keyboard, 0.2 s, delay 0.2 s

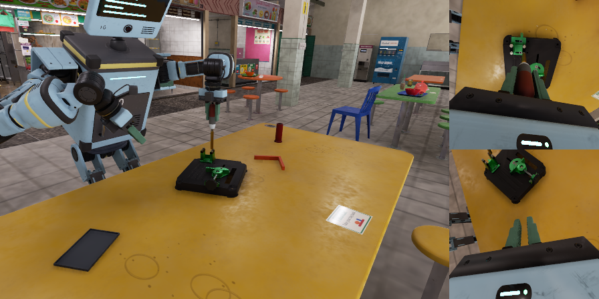R -258 277 824, 45 80 40, 66 0 -75, 14. L -44 286 1159, 0 100 0, 92 0 -39, 30. Base. Camera 529, 1 35 94, 100 -3 0

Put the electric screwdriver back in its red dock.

L> a1 r31 x29
